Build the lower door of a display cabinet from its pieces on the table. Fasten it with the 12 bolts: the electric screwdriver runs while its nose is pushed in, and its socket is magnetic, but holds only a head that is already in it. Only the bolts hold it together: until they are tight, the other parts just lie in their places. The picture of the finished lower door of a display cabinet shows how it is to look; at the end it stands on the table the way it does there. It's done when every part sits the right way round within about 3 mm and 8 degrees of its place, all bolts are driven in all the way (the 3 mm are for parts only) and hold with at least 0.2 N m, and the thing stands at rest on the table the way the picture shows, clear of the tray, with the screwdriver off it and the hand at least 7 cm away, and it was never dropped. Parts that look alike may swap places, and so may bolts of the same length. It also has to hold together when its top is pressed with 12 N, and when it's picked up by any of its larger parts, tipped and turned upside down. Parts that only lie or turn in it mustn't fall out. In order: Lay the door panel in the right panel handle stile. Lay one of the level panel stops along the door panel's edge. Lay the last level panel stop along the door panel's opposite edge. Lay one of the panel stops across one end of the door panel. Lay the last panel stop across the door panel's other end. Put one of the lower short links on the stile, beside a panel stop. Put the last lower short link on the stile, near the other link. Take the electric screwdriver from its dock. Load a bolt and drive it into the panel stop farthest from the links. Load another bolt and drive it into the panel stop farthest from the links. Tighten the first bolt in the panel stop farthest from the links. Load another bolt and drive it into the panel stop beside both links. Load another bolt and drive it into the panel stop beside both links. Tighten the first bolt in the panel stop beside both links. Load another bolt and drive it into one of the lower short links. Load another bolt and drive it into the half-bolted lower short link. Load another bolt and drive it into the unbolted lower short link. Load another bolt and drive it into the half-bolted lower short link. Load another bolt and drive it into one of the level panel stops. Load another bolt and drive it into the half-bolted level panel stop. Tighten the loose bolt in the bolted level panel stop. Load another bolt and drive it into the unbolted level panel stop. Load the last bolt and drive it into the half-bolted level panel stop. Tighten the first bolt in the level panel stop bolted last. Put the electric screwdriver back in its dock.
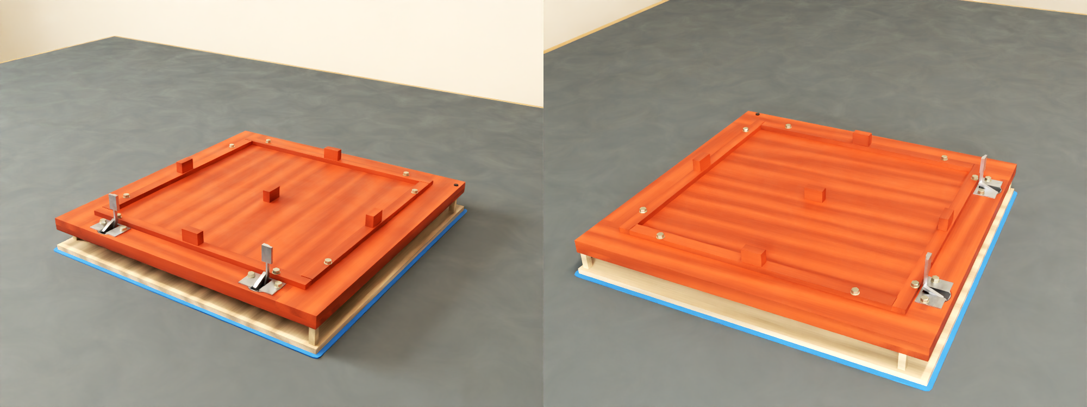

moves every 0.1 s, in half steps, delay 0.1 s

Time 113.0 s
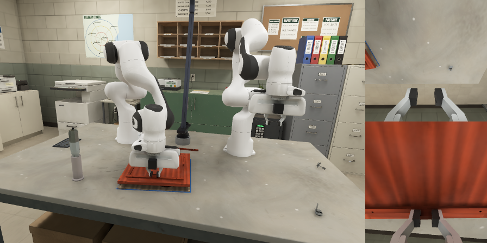C514 R473605449500600499600500496017e428478526 L590546453500600500598500481027e582453565

R500504502
hold
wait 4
R500502502
R500504502
R500504502502500502500
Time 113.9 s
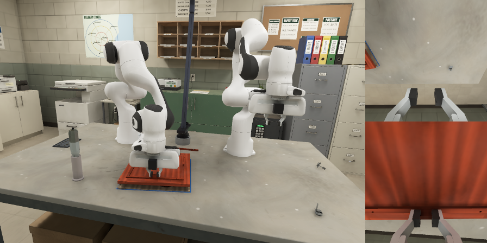C514 R473605449500600499600500496017e428478526 L590546453500600500598500481027e582453565

hold
hold
hold
hold
R500502500
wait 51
R500502500500500500514
R500502500500500500510
hold
hold
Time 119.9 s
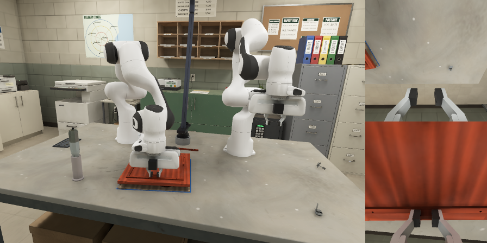C514 R473605449500600500600500497018e428478526 L590546453500600500598500481027e582453565

hold
R500494498
R500488500
R500474504
R499464508500496500508
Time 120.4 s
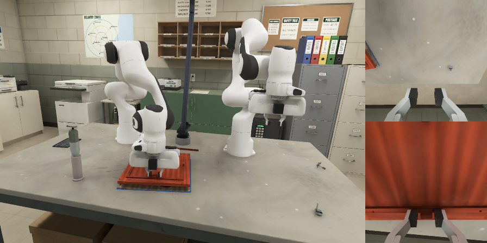C514 R473604449500600500600500496027e428478526 L590546453500600500598500481027e582453565

R498454522500488502500
R498450542500482504500
R499448566503472506500
R496454585503466506500
R496464599505462506500
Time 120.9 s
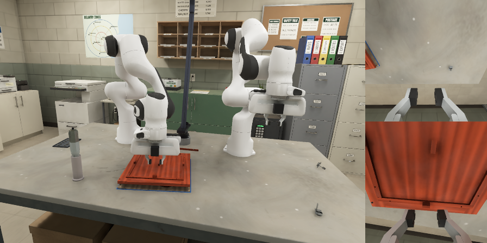C514 R472593458497600500599503510035e425468536 L590546453500600500598500481027e582453565

R496474605505460508500
R497482609505460508500
R499490609507460507500
R497496611507460507500
R495502611507460507500
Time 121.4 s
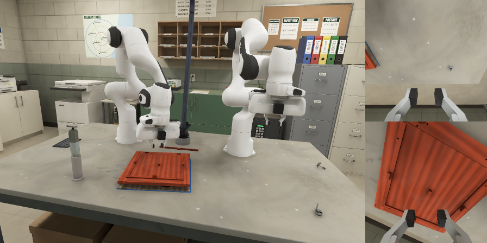C514 R471586485492600501589507545035e423457555 L590546453500600500598500481027e582453565

R495508611509460507500
R495514609509460507500
R497518609509460507500
R499522609509460507500
R499528607511462507500
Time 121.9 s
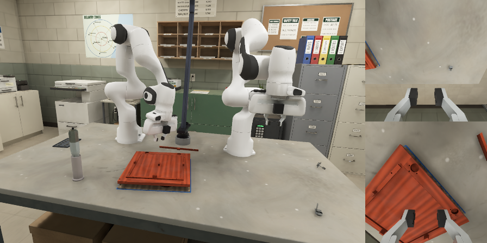C514 R470588514485599502566509575035e422453572 L590546453500600500598500481027e582453565

R498534605511460507500
R496540603511460505500
R496544603511462505500
R497544591511466505500
R498540577511470505500
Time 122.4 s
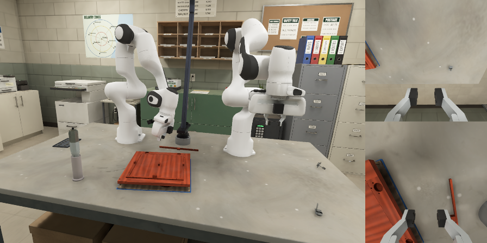C514 R469598542478598503534505594035e425453577 L590546453500600500598500481027e582453565

R498532557508476503500
R500522536504484502500
R500512518
R501504506502498500500
hold
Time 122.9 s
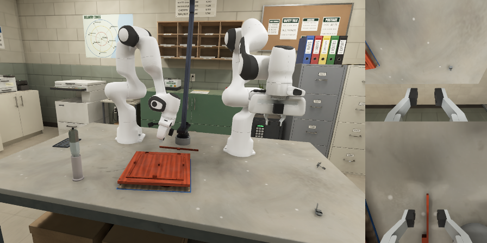C514 R468605555474597503516501599035e429454571 L590546453500600500598500481027e582453565

R500500500
hold
hold
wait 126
R500504500500500500486
R502510500
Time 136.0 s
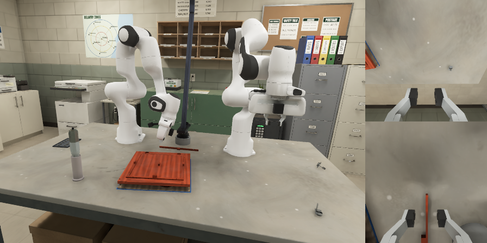C514 R468605555474597504516500599035e429454571 L590546453500600500598500481027e582453565

R502518502
R504528502
R504534500
R502532500
R500524502
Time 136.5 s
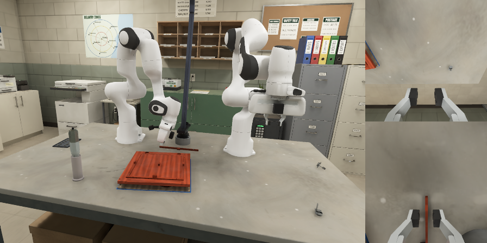C514 R469611556474596504516500599021e434458561 L590546453500600499598500481027e582453565

R498518502
R500512500
R500508498
hold
hold
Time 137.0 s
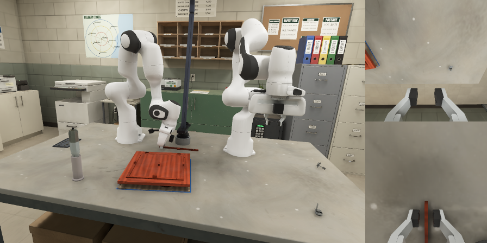C514 R469615556474597504516500599021e438462555 L590546453500600499598500481027e582453565

hold
R500500500500500500479
hold
hold
hold
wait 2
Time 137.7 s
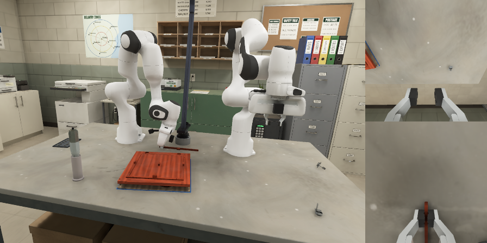C514 R469615556474597504516500599004e438462555 L590546453500600500598500481027e582453565

R500498500
R500496500
R500490500
R500480500
R500470500
R500462500
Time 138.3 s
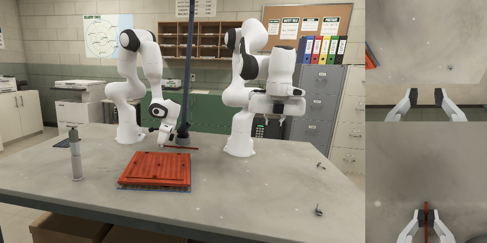C514 R469612556475597504516500599004e436460558 L590546453500600500598500481027e582453565

R500464502
R500474500
R500484500
hold
hold
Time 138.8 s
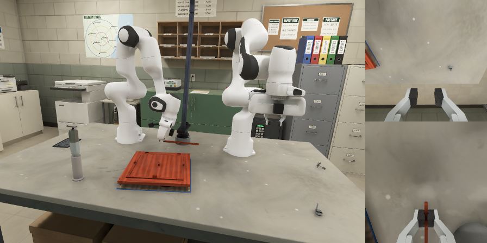C514 R469605556474597504516500599004e430455570 L590546453500600500598500481027e582453565

hold
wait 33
L500500500502500500507
R503494492498498498500 L490498501502498502500
R506486479496494496500 L476494502505494506500
R512472459489488495500 L452490507507490507500
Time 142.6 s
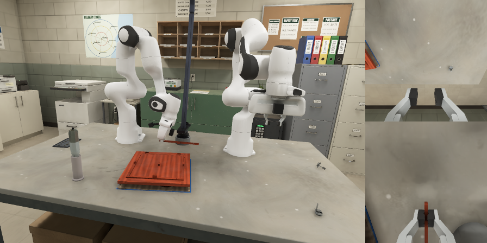C514 R469605555475597503515501599004e429455571 L589546453500600501598500481031e582453565

R516462440485484495500 L431488511511484511500
R521452424479480494500 L411486515513480513500
R518446414477476492500 L397488516518478514500
R513442406475474492500 L391490517520478516500
R506444403475476494500 L391492517520476516500
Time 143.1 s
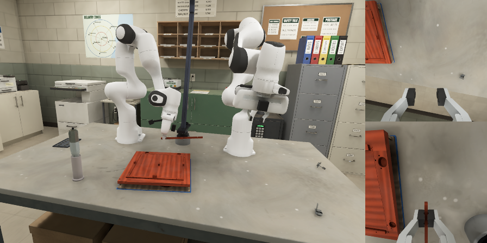C514 R473594539481597486499514599004e424452580 L570543456489599510599511497034e582453564

R502444401474476497500 L391496517521476514500
R498442402474476497500 L389498517521478514500
R494442402474476497500 L389500519521478514500
R490442400474476497500 L389500519523478514500
R484446401472476499500 L387502519523478514500
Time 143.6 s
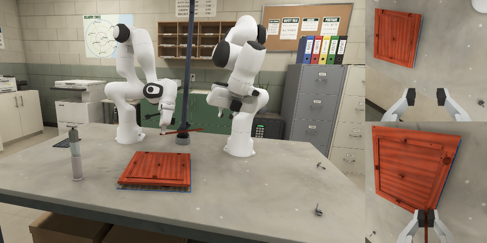C514 R474579512491591460478537590004e420452586 L541542461474594524595521522034e581452558

R482448399472476499500 L387504519525478514500
R478450402472478501500 L390506521525478512500
R472454402472478501500 L394508523525480512500
R468456405472478503500 L394510527525480512500
R460460405474478505500 L394514527527480509500
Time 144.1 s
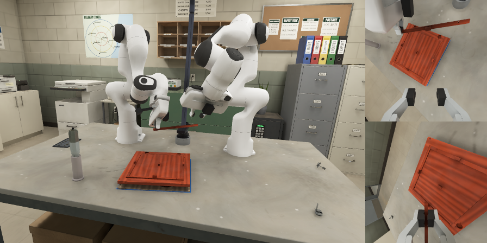C514 R469565486503578437460558571004e420452581 L511543466459583537586522545034e579451546

R459464414474482505500 L402520528525482508500
R461472428476484504500 L412524529521486508500
R471480451482488504500 L432526525515490507500
R479488470490494503500 L452526521508494503500
R490494485494498503500 L473520513504496502500
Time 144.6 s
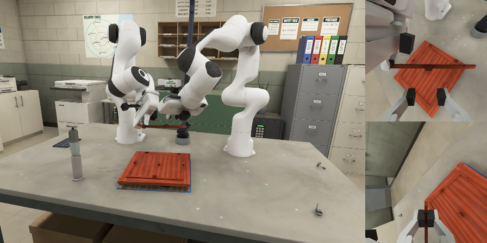C514 R459556466513563423449570549004e417452572 L487548473449572546578516561034e574453535

L485516510
R502498500
hold
hold
hold
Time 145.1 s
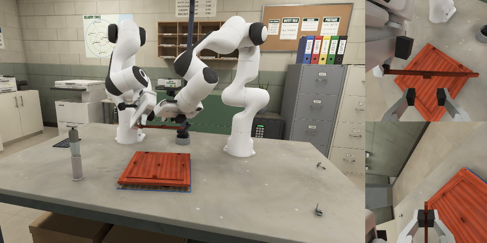C514 R458556464514561422447571546004e417452571 L484551475445570546575517564034e573453533

L497508506500504496500
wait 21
L495508509
L493514511
L489520513498506496500
L484528518496508498500
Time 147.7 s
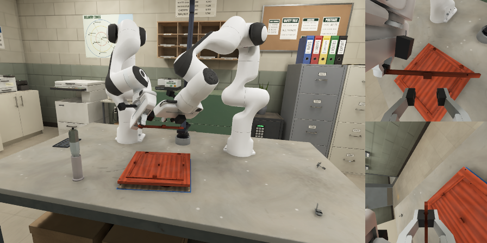C514 R457556464514560422447572546004e417452571 L483551475444570546575518564034e573453533

L478534522
L477536526497508494500
R506496495504504504500 L477532530
L477526530
L479520528
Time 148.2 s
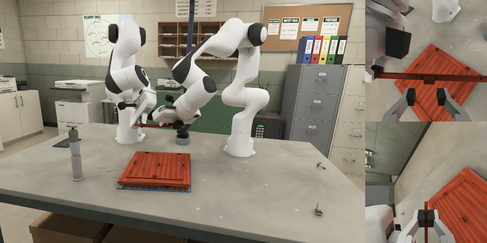C514 R458554464517559421447573543004e417452572 L480557477441567545573521565034e571454530

R494514499 L484512520
L489506515491510491466
L491502513
hold
L491502513491510491500
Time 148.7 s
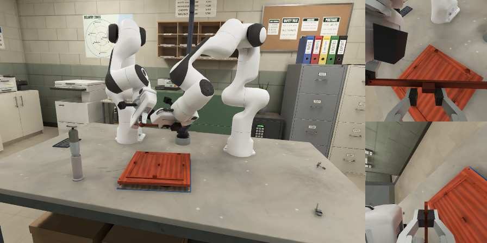C514 R458554464516559421447573543004e417452572 L479559478442567547574519564021e570455528

hold
hold
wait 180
R500508502504504504500 L495500509491506495500
R500504502502502502500 L496500502498502498500
R502500500500500502528 L498500498500500500500
